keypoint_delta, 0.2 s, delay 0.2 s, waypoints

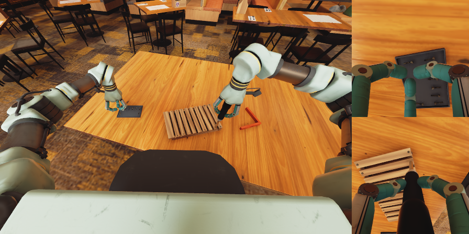R 220 423 337, -1 100 0, -52 -1 -86, 22, tips 0 -16 146, 19 10 146, -18 9 146. L -351 554 460, -10 99 -11, -28 7 96, 12, tips 0 14 132, 12 -7 133, -12 -7 132. Base. Camera 598, 0 81 59, 100 0 0

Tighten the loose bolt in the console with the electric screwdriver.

R500506499494500488509500512t501518490i472488482m528489483 L500500501499501504501500496t500500500i500500500m500500500 B500500500
